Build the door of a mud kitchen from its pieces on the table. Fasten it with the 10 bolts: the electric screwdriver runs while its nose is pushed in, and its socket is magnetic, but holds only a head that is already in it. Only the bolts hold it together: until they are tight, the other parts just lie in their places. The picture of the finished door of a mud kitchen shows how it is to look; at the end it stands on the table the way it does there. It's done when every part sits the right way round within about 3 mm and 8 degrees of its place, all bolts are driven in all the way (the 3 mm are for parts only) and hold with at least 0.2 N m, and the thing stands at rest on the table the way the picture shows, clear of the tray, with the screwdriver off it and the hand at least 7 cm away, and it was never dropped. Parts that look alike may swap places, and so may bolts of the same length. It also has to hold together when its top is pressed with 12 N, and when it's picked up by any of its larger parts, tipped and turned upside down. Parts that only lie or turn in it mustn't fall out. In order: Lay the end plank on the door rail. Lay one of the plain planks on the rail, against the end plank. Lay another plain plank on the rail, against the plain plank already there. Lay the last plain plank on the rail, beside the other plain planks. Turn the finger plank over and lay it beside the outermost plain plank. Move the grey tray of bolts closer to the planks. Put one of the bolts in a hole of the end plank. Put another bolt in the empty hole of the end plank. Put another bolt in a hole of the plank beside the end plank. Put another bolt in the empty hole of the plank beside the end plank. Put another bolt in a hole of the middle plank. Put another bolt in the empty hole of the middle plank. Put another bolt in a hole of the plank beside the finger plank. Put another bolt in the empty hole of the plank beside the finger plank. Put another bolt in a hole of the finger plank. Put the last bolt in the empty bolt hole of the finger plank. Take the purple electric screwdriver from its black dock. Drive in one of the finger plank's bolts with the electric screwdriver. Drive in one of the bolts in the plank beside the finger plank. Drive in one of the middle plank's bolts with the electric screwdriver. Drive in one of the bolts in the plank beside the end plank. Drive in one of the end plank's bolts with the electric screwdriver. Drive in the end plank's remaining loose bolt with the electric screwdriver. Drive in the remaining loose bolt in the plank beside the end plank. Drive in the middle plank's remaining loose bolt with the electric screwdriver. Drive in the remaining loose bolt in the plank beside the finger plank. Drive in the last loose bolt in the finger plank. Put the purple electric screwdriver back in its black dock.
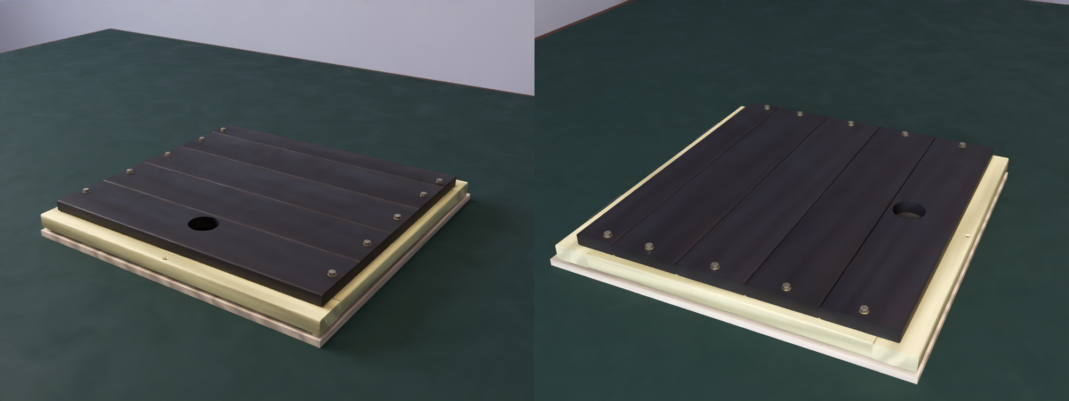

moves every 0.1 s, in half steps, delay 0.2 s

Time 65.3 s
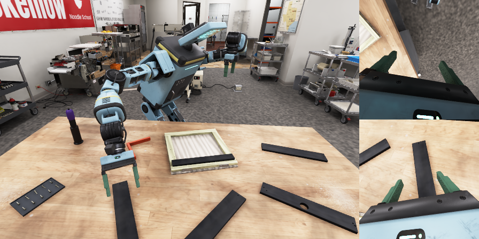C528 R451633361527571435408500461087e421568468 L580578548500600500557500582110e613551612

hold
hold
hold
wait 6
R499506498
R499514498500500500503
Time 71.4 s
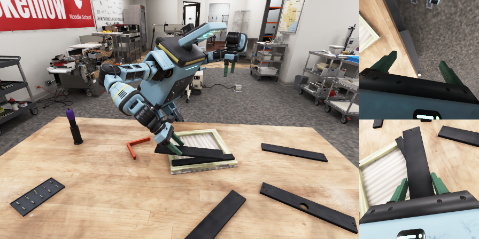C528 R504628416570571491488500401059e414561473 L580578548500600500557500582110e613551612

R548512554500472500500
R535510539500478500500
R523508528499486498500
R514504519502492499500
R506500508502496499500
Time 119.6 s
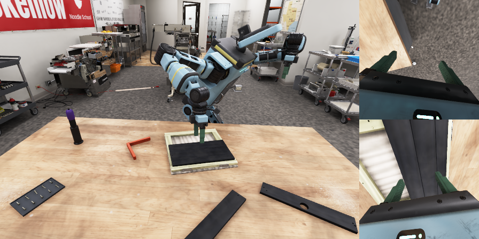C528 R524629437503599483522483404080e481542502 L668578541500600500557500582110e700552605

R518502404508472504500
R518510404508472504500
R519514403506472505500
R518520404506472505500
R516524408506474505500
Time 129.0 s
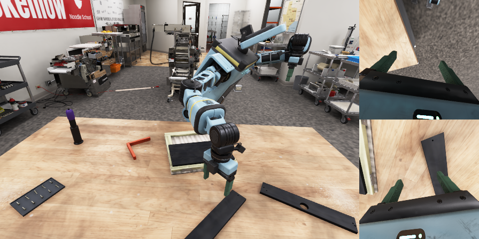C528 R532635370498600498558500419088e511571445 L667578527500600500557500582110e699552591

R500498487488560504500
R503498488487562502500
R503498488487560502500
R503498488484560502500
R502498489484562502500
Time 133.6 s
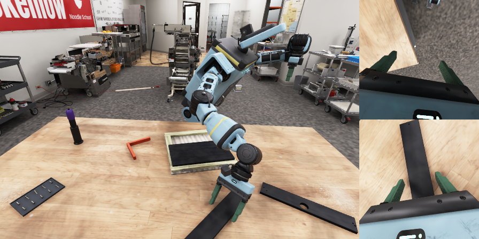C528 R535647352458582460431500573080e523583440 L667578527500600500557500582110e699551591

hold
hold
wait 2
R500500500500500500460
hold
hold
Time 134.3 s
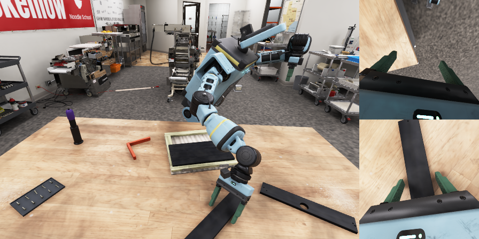C528 R535649352458582460431500573080e524584440 L667578527500600500557500582110e699551591

hold
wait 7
R500496500
R500492500
R501478502
R501464502
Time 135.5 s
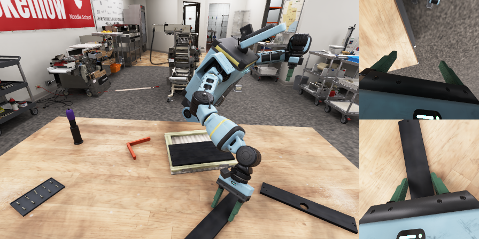C528 R535648352458582460431500573059e524584440 L667578527500600500557500582110e699551591

R498454507500494500500
R496448515500486500500
R492446526500476500500
R489450538500466500500
R484460552500456500500e417424550
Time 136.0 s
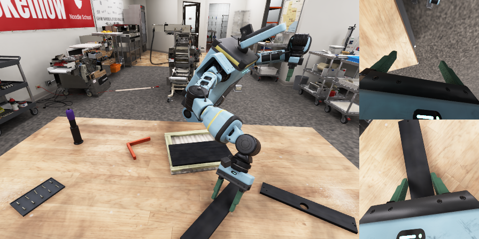C528 R535638354462582457426500567059e518578441 L667578527500600500557500582110e699551591

R484470565500446500500
R483480573502440499500
R481484577502438499500e433420578
R482488579502436499500
R485490579500436500500
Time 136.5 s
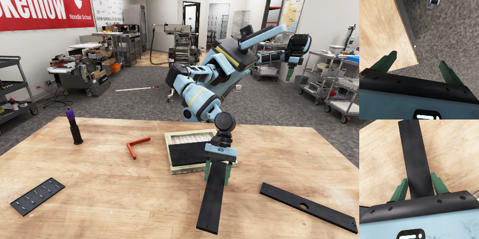C528 R531629370485582444403500526059e497557456 L667578527500600500557500582110e699552591

R485492574500442500500
R487496565502450499500
R487498560503454500500
R488496554500458500500e496462538
R488496547498462501500
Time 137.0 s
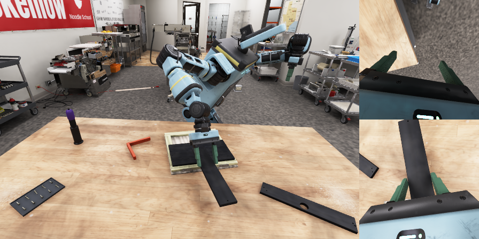C528 R527627390516582445404501473059e486540475 L667578527500600500557500582110e699552591

R488498544498464501500
R487500550500460500500
R486502561502454499500
R486502571500448500500
R485504579500442500500
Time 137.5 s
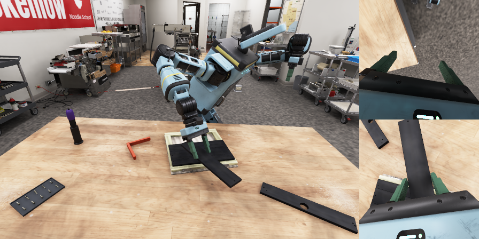C528 R523626404534582454420500440059e479542489 L667578527500600500557500582110e699552591

R483506583500436500500e474576565
R478508584500434500500
R477512585500436500500
R477512585500438500500e498502527
R476512581501442502500e505456506
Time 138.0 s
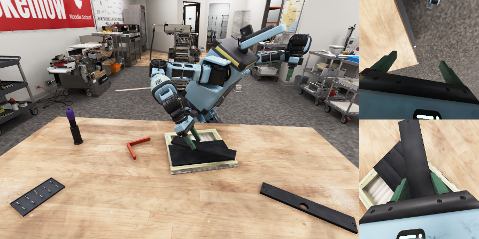C528 R519628426554582480465500406059e470561508 L667578527500600500557500582110e699552591

R477512570501450502500e509442496
R482512556501460502500e507458492
R486508538500472500500e504478495
R490506523500482500500
R496502511
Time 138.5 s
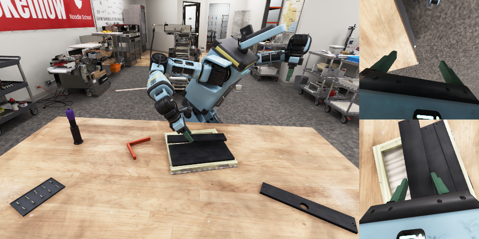C528 R514631445557582506510500401059e471555511 L667578527500600500557500582110e699552591

R500500503
hold
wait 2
B498503500
B493511500
B488519500
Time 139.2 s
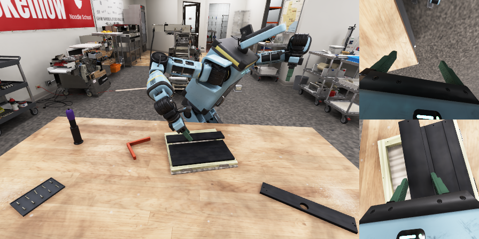C528 R513632447557582509516500401059e471553510 L667578527500600500557500582110e699552591

B485524500
B485524500
B488519499
B494510499
hold
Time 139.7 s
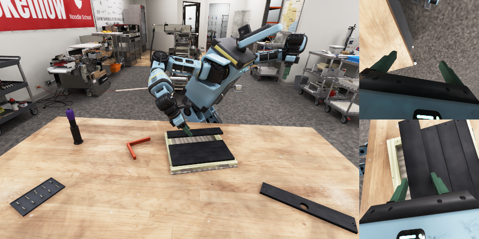C528 R513631458557582509516500401059e471553522 L668578539500600500557500582110e700552602

R499502496502498499500
hold
R500498503500500500500
R500498503
hold
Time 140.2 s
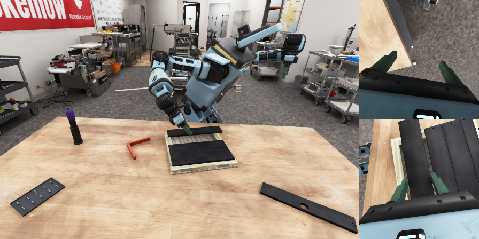C528 R513632461557582510516500401059e471554525 L668578541500600500557500582110e700552605

hold
hold
hold
hold
hold
hold
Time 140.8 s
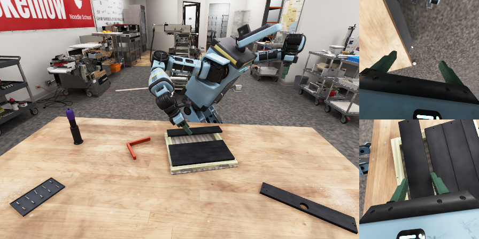C528 R513632461557582509516500401059e471553525 L668578541500600500557500582110e700552605

R500500500
R500504500
R500512500
R500520500
R500526500e501500484
R503528500500498500500
R503526500e503496480
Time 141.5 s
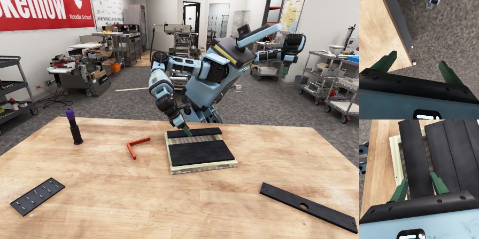C528 R513635461557582509516500401059e471555524 L668578541500600500557500582110e700552605

R500518500
R500510500e505490486
R500504500
hold
hold
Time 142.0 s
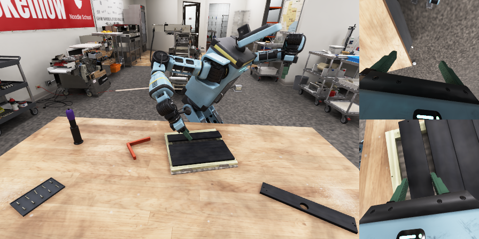C528 R513640461556582510517500401059e472553520 L668578541500600500557500582110e700552605

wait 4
R501502502
R501504502497500500500e503494498
R500506500496500498500e504488495
R500506500496500498500
R500506500496500498500e502492496
R500506500494500499500
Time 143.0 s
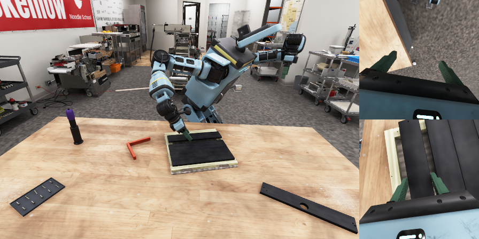C528 R514641461557582508517499401059e472552519 L668578541500600500557500582110e700552605

R500506500e504490495
R500506500
R500506500
R500500500
hold
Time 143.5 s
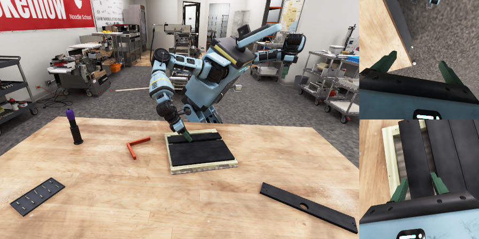C528 R514643461557582506517496401059e473550518 L668578541500600500557500582110e700552605

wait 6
R500500500500500500515
R500500500500500500507
R498500501
hold
hold
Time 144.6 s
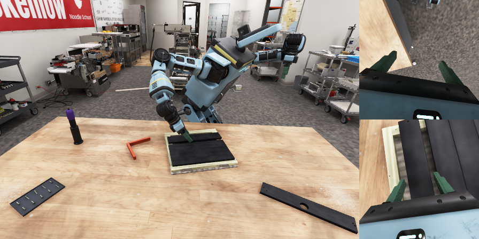C528 R513643461557582506517496401066e473550518 L668578541500600500557500582110e700552605

R500498500496500501500
R500494500490500500505e500490513
R502492499483500498500e500486517
R500490497480500497500e501486522
R501492494485500496500e502490513
